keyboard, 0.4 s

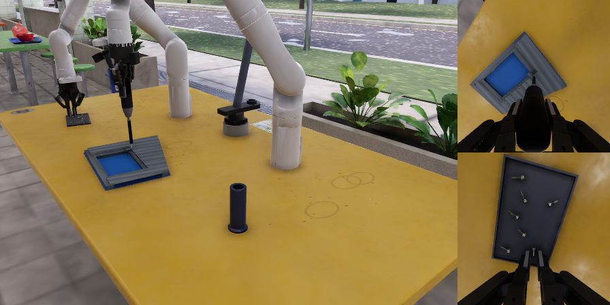R -693 505 1662, 0 100 0, -81 0 -59, 11. L -340 309 1263, 0 100 -1, 18 0 98, 37. Camera 536, 0 39 92, 100 0 0

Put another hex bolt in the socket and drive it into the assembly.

R> f4 L> f3 x37
